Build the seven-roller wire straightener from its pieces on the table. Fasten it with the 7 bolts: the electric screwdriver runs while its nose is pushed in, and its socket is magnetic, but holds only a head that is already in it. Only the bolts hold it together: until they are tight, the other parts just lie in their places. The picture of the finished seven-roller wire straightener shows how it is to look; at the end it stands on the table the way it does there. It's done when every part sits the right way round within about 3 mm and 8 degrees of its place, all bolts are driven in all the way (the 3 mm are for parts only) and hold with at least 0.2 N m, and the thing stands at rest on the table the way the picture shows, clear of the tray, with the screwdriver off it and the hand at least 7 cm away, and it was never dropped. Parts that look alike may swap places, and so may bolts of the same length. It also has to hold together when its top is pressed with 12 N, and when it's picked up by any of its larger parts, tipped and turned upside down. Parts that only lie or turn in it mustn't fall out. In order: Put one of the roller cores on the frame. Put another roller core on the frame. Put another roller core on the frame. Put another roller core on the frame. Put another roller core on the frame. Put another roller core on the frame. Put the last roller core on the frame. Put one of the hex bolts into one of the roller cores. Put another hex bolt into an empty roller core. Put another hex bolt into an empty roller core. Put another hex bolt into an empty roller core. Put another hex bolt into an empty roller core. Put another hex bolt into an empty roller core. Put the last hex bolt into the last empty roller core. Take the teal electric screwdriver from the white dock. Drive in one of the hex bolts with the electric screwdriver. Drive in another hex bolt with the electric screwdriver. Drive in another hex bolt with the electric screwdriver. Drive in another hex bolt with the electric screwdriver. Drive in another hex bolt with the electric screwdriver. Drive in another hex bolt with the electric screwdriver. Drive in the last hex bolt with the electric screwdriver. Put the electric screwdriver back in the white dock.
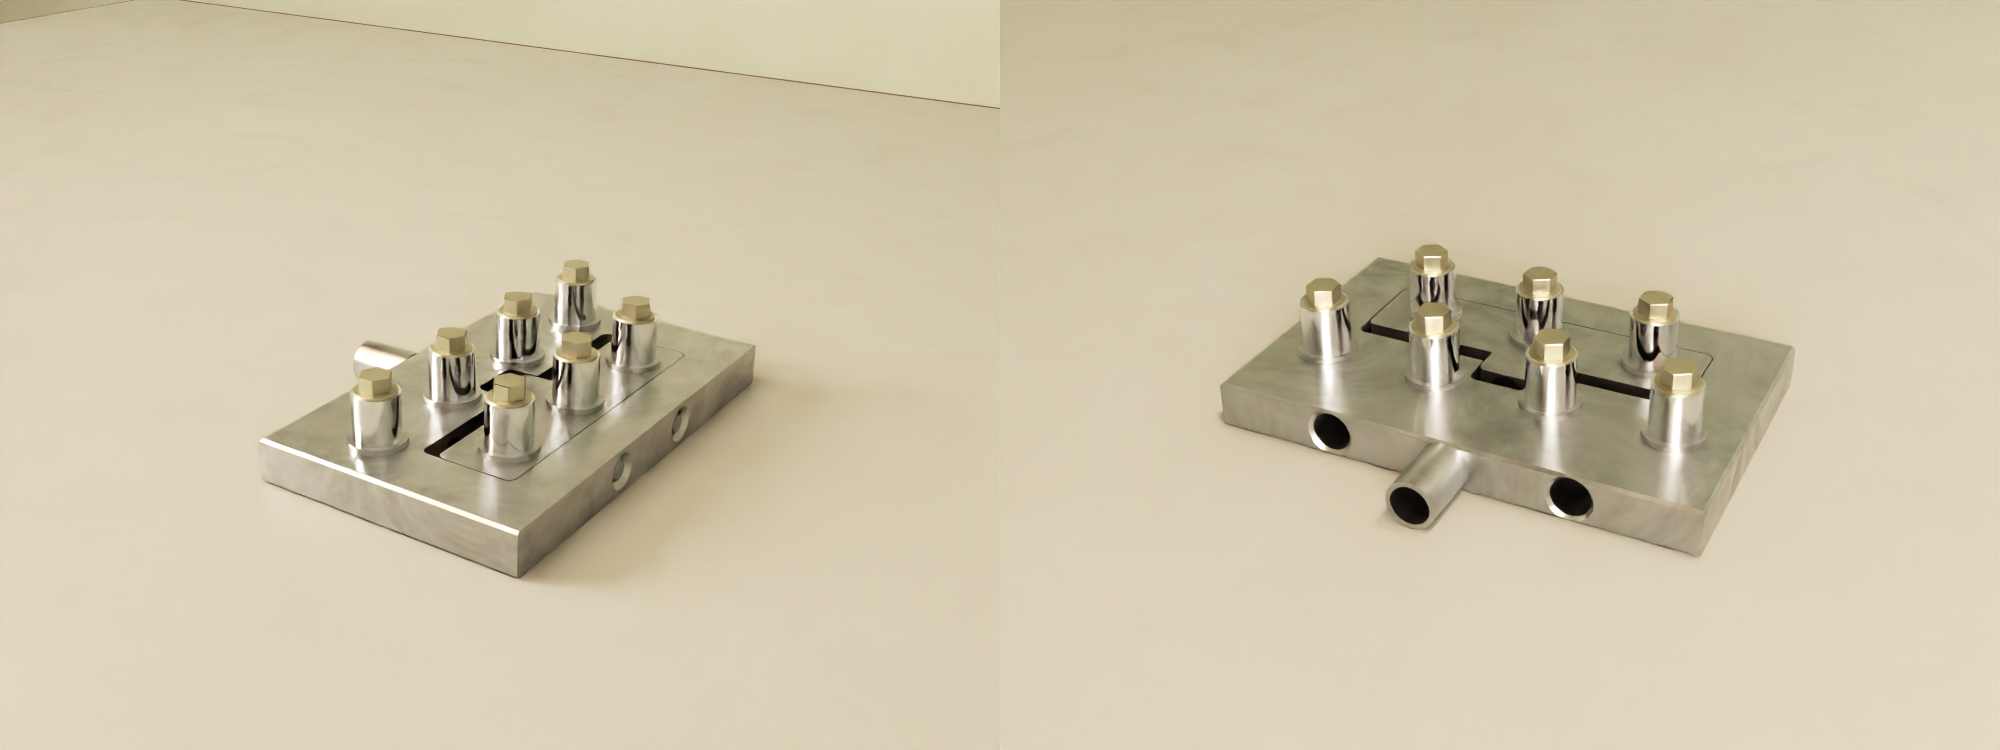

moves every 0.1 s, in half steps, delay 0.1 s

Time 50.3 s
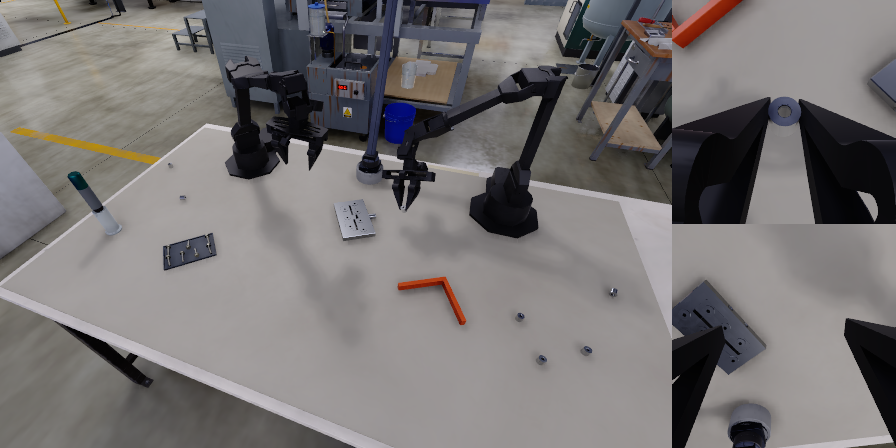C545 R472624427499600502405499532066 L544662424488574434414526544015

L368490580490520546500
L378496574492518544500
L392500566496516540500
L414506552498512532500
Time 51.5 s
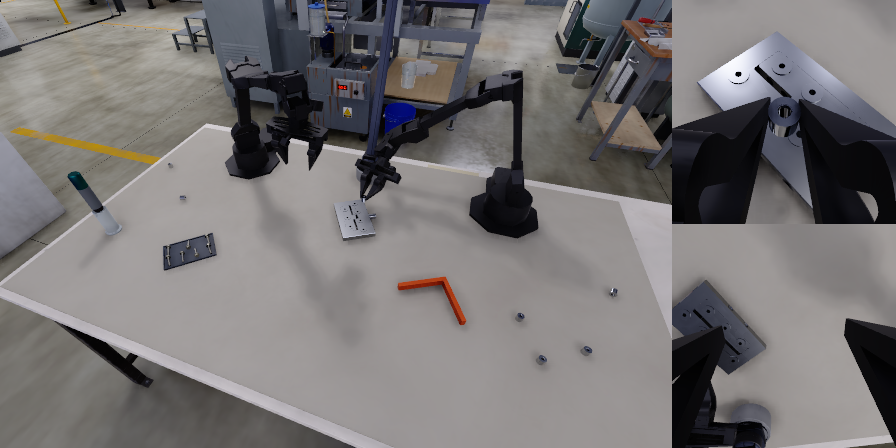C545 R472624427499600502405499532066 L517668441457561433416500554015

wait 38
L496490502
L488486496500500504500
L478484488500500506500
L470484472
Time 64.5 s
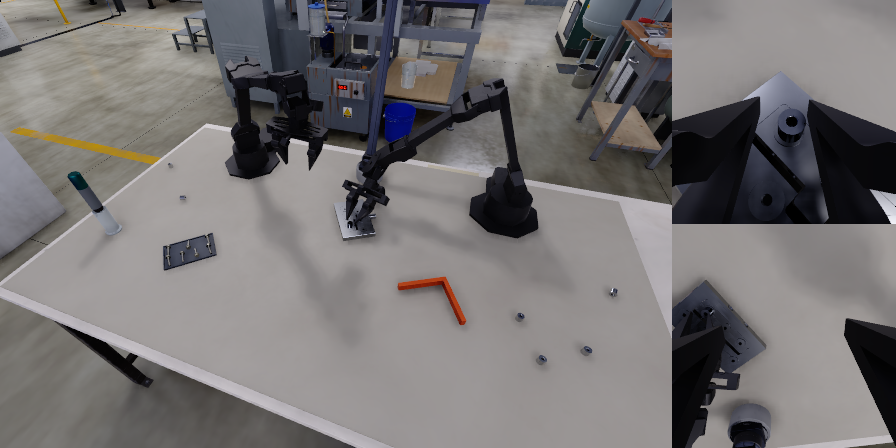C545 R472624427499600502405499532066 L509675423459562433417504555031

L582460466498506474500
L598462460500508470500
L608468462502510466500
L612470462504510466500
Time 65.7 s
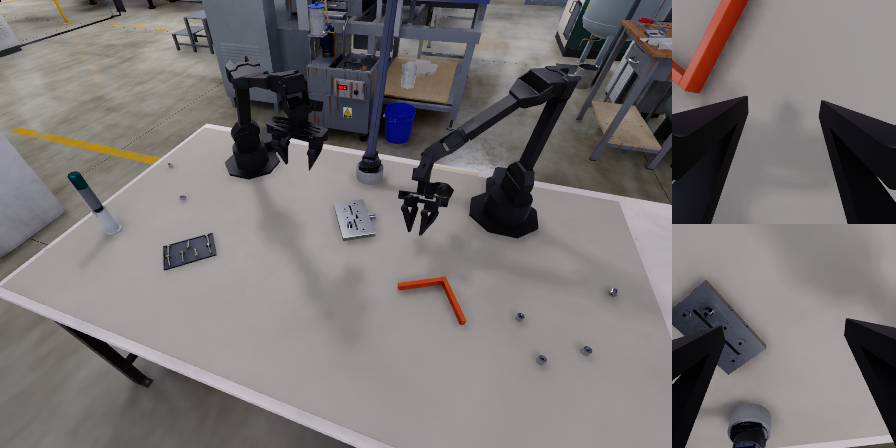C545 R472624427499600502405499532066 L555669405490582443440541569039

L620488416526486482500
L618488418526484486500
L618488424526484490500
L620490432526482494500
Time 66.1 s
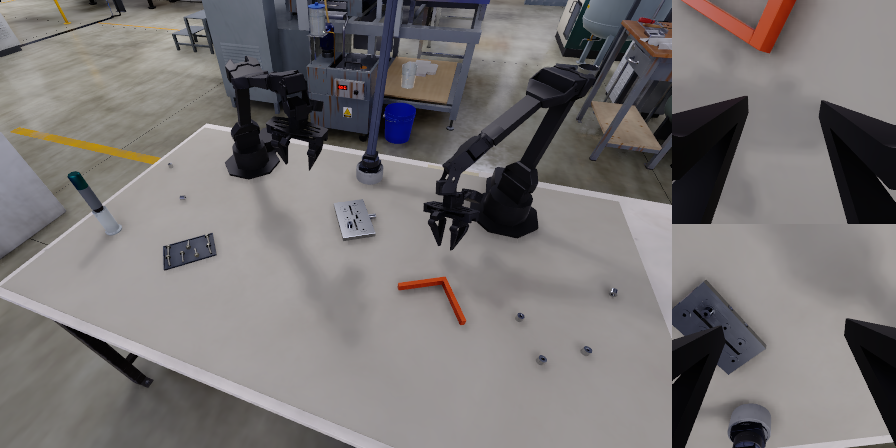C545 R472624427499600502405499532066 L574669392505589455443540572039

L624492440524480498500
L630494446522478502500
L630490448520476506500
L628486448516474510500
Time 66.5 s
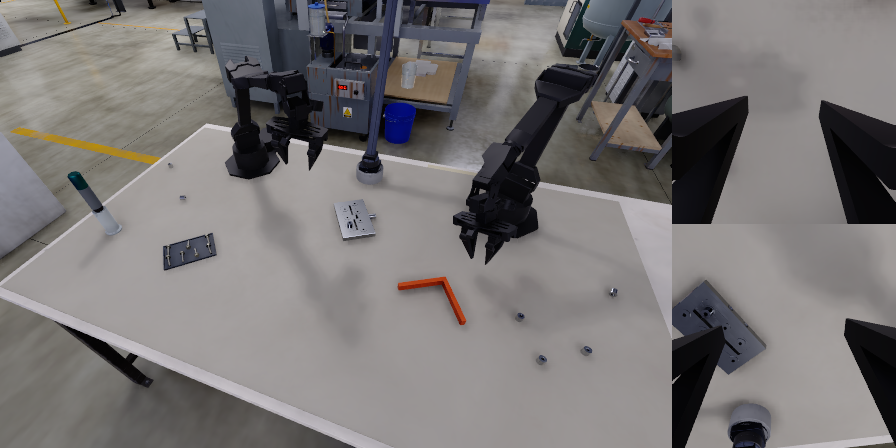C545 R472624427499600502405499532066 L596669381513595471438531572039

L628488448514474512500
L630494448512472514500
L632496448510474516500
L632500452510474518500
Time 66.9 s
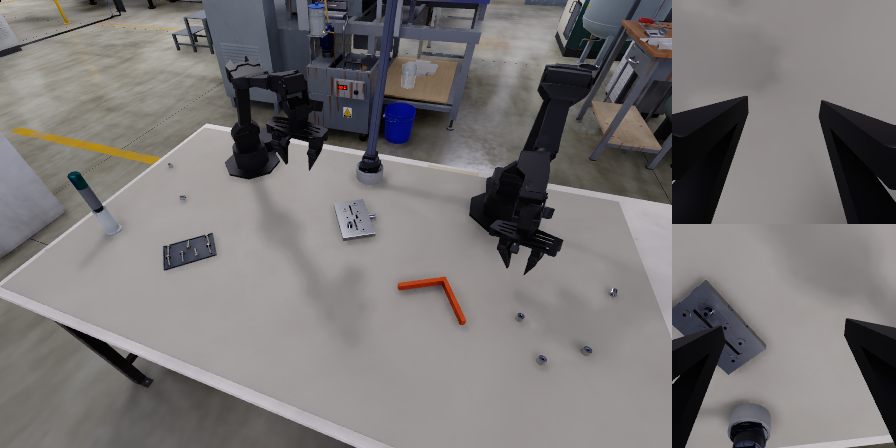C545 R472624427499600502405499532066 L614670375512598482430522568039

L634502458506478520500
L636502462504482520500
L638504470500484522500
L640508476498488524500
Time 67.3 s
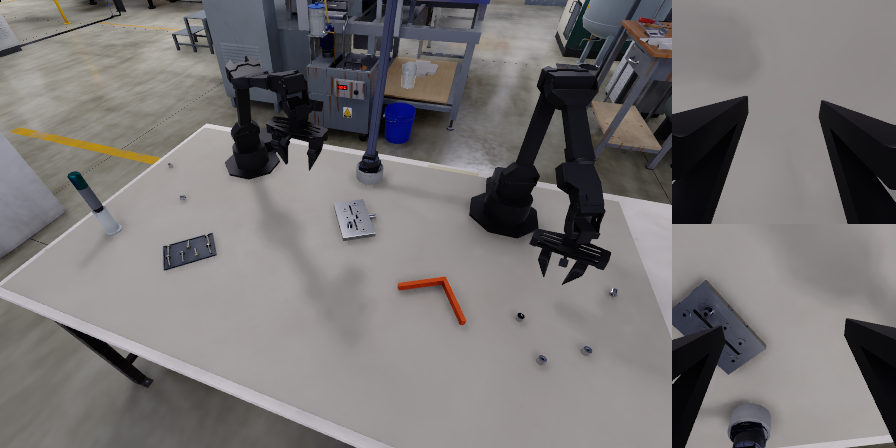C545 R472624427499600502405499532066 L635671370505599490421510561039

L642512482492490524500
L642514486488492524500
L634514486484494520500
L624514486480496516500
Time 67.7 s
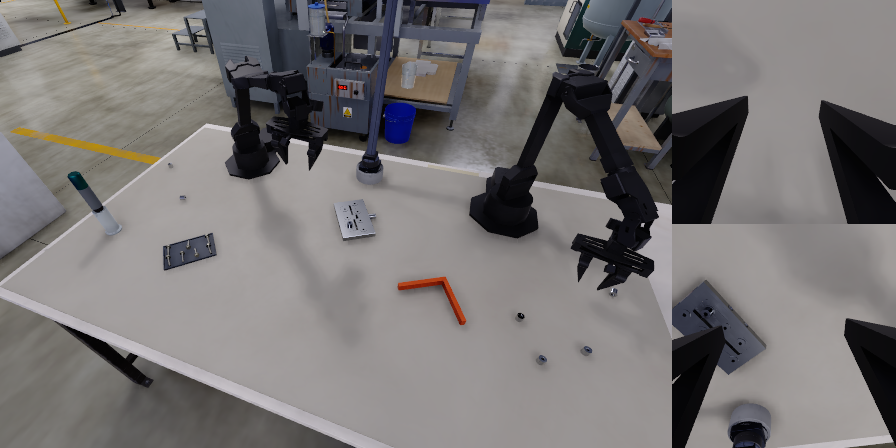C545 R472624427499600502405499532066 L656675368492599490419500558039

L604512486480498512500
L584512486482498508500
L556510490
L528510494492498502500
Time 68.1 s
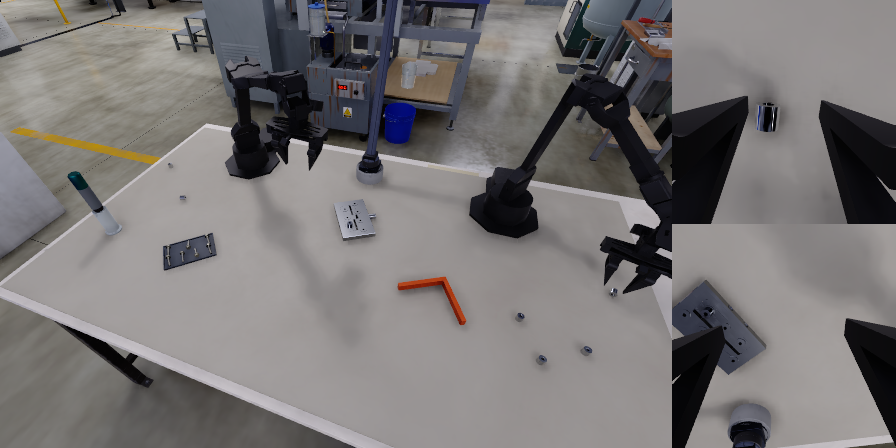C545 R472624427499600502405499532066 L672679368484597482419497558039

L512504496496500502500
L506500496
hold
hold
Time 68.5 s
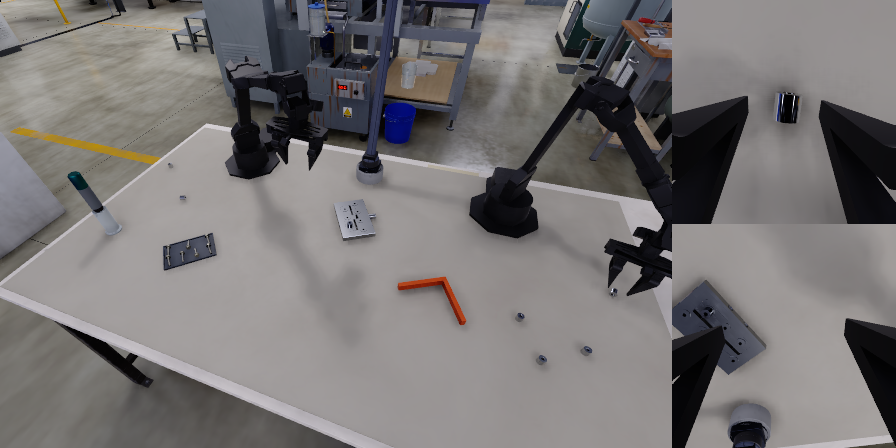C545 R472624427499600502405499532066 L675681368482596480419496558039

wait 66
L508488494496498498500
L512478490494498496500
L514468488494498494500
L514460490
L514452488492498496500
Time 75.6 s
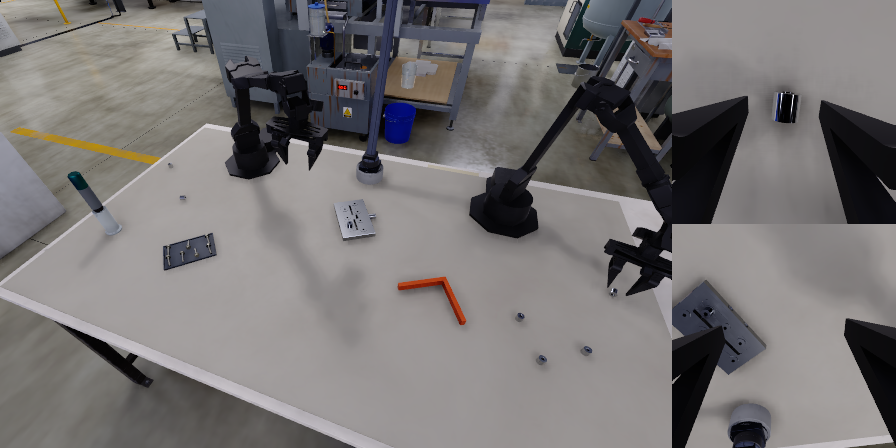C545 R472624427499600502405499532066 L675681368481596481419496558039

L512448488488500498500
L508454490484502502491
L504466496482504510500
L500478498478504516500
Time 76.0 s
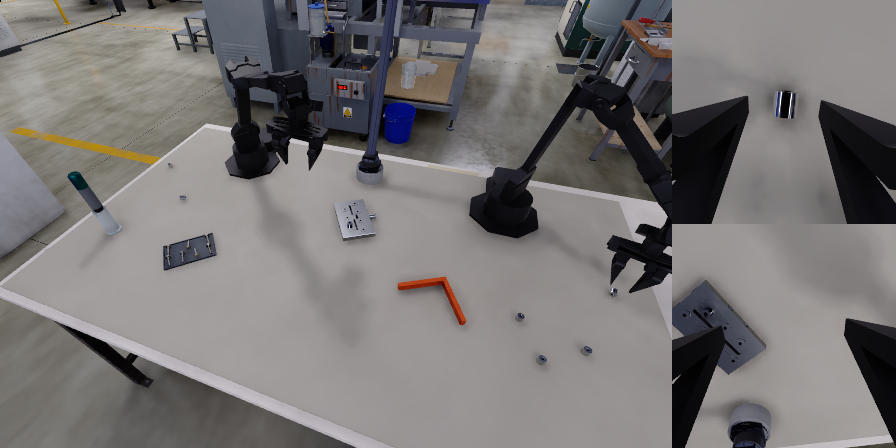C545 R472624427499600502405499532066 L675678368480596479419496559035

L498488500474504522500
L498494500470502526500
L498498498468502530500
L500496498464500530500
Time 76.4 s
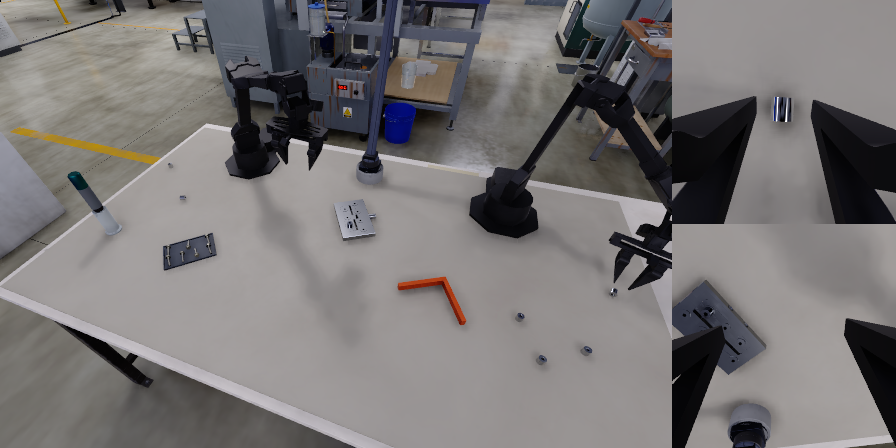C545 R472624427499600502405499532066 L674676368469590469422495563030

L502496496462498530500
L502496496462496530500
L504498496462494526500
L504498494464492522500
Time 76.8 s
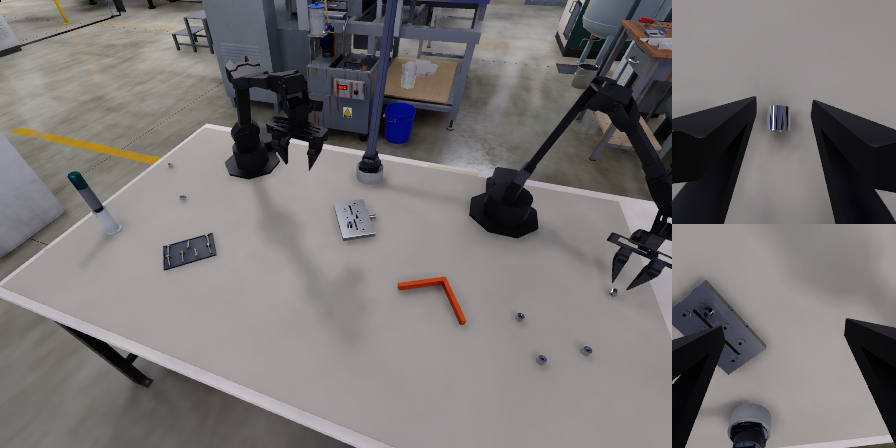C545 R472624427499600502405499532066 L674676368456577453424495565030

L504500494470492518500
L504500496476492514500
L504500498484494510500
L504498498490496506500
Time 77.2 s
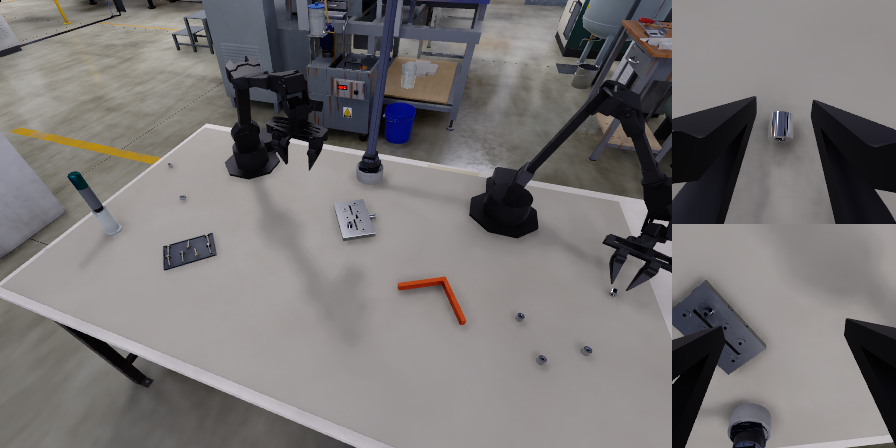C545 R472624427499600502405499532066 L674677367450563441423498563030

hold
L502496498
hold
hold
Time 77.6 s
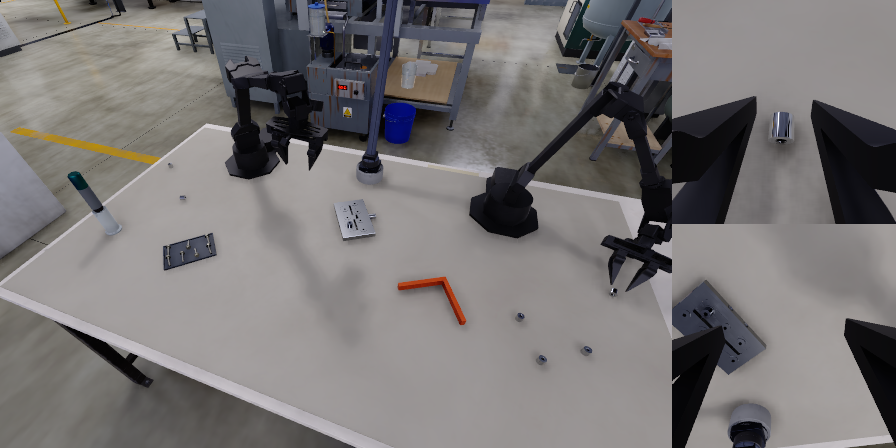C545 R472624427499600502405499532066 L674678367449559438422498563030

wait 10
L504498500
L502508500
L504518500498498498500
L504526500
L506524500
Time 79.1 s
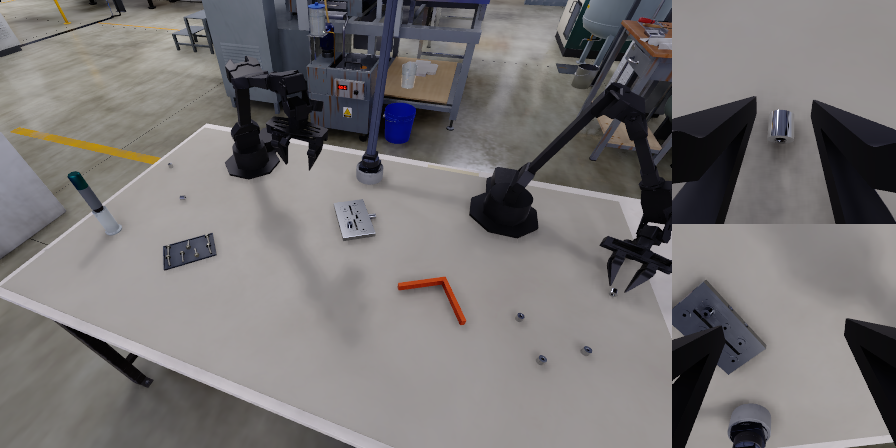C545 R472624427499600502405499532066 L674679367449559438422498563030

L504516500
L504508500
hold
hold
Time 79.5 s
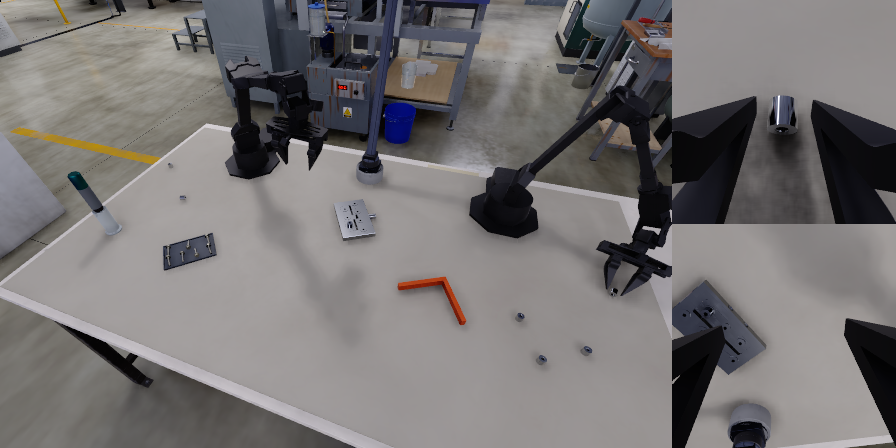C545 R472624427499600502405499532066 L674683367449560438422499563030

hold
L504496500498498500470
hold
hold
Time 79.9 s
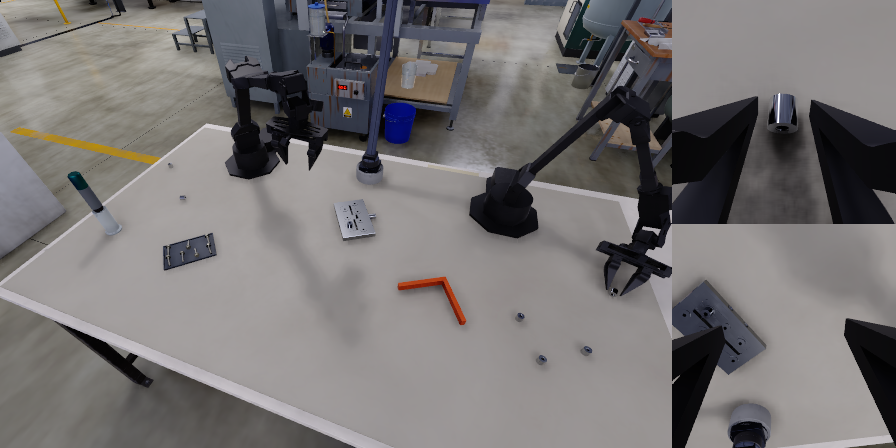C545 R472624427499600502405499532066 L674683367449560438422499563024

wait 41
L504494500
L506488498498500498500
L510478496496500496500
L510470494
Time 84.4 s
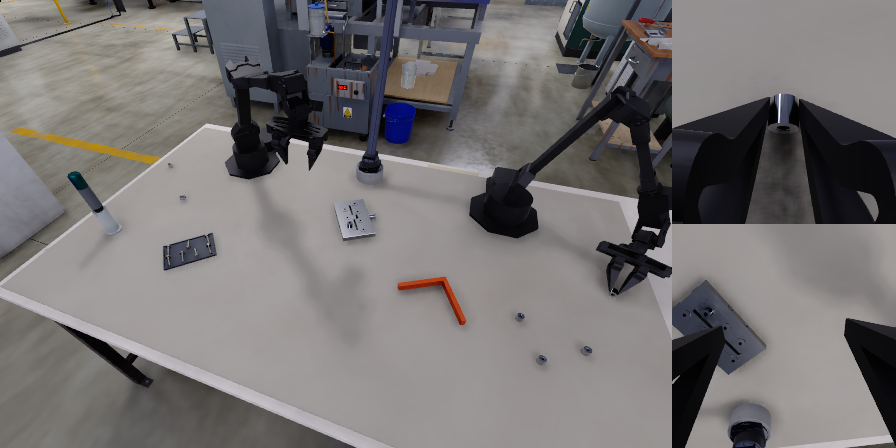C545 R472624427499600502405499532066 L674683367449559438422498562015

L510462492
L500454492498498498500
L484452494502498502500
L464454496508498508500
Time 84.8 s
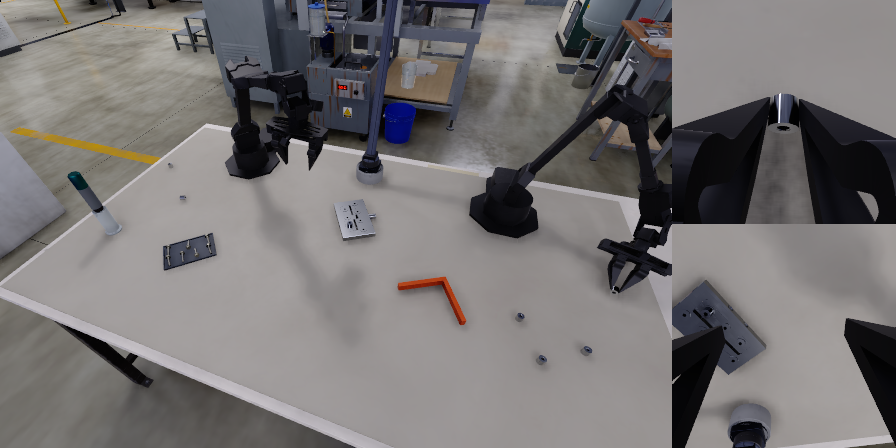C545 R472624427499600502405499532066 L674680367449559438421497562015

L442458496514498514500
L424462496520498520500
L412464496524498522500
L402466496528498524500
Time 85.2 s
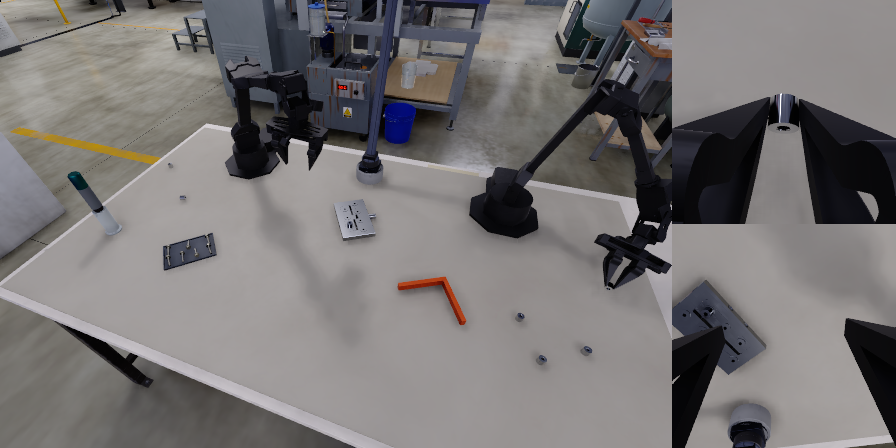C545 R472624427499600502405499532066 L666676367445560442420483558015

L398466498530498522500
L396468498530498520500
L396470498530500518500
L394470502532500518500
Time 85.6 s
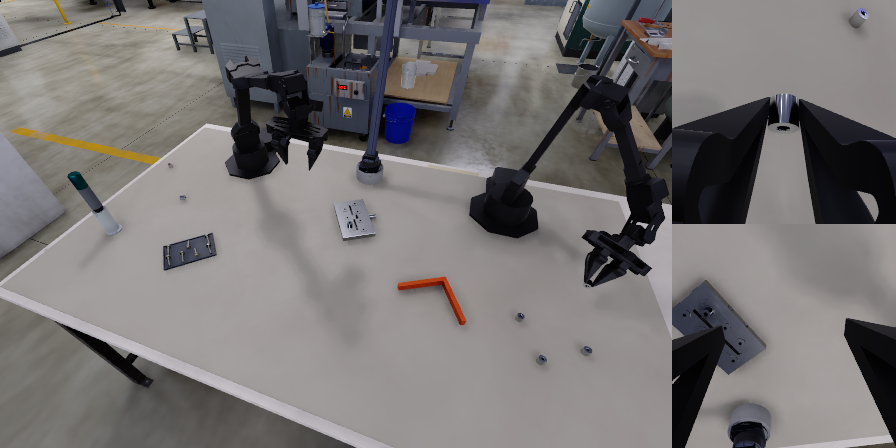C545 R472624427499600502405499532066 L651673367438562452423462551015

L390470508532502516500
L386472518534504516500
L380476526534508514500
L376480536536512512500
